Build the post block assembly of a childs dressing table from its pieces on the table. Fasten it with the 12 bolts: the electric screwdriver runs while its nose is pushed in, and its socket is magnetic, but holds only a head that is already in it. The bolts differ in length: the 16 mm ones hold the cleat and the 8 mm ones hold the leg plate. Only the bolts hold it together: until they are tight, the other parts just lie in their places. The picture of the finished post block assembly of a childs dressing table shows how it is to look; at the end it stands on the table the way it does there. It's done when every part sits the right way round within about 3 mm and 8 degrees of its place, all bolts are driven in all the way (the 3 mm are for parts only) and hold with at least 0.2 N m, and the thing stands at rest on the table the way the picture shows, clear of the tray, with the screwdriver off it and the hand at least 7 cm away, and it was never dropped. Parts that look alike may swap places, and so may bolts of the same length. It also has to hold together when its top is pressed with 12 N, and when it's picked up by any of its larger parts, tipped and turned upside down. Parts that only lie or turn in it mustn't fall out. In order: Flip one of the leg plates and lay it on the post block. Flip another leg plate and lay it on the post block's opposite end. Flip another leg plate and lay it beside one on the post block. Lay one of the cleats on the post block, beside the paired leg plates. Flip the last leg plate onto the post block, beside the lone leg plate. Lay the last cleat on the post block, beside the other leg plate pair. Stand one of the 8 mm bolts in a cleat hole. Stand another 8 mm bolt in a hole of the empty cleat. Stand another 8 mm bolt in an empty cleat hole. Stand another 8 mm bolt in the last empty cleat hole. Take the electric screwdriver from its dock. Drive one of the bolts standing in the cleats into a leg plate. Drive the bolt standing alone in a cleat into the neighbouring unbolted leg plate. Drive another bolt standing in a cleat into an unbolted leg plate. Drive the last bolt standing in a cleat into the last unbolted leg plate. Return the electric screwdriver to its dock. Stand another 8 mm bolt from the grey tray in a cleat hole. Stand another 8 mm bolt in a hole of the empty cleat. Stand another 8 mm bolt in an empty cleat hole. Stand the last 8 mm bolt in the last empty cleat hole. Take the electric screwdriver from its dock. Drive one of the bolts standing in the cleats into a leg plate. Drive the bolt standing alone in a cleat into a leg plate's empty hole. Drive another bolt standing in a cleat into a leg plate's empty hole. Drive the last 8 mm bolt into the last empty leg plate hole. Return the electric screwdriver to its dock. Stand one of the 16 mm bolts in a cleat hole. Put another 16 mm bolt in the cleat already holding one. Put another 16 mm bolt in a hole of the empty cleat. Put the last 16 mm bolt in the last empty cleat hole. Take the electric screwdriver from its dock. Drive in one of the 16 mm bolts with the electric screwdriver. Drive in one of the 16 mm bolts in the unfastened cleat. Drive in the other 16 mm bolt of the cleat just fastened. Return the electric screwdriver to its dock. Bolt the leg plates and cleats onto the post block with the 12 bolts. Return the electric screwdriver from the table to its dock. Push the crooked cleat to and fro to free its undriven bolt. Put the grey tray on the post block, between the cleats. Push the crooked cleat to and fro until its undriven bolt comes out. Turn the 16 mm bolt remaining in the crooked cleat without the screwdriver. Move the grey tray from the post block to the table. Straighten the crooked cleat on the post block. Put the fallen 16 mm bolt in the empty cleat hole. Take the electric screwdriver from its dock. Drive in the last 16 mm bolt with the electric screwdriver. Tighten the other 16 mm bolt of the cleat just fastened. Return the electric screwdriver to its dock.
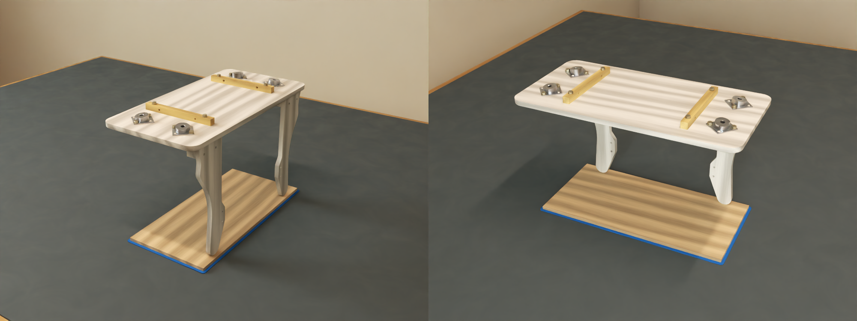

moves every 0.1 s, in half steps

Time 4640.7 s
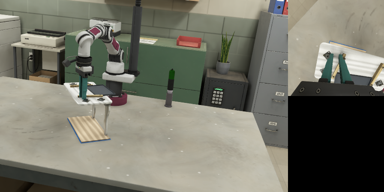C519 R442617576499600501442499582017

hold
hold
hold
hold
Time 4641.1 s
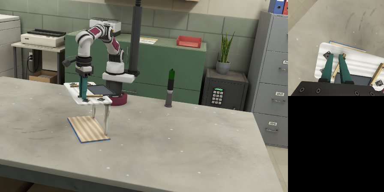C519 R442617576499600501442499582017

hold
hold
hold
hold
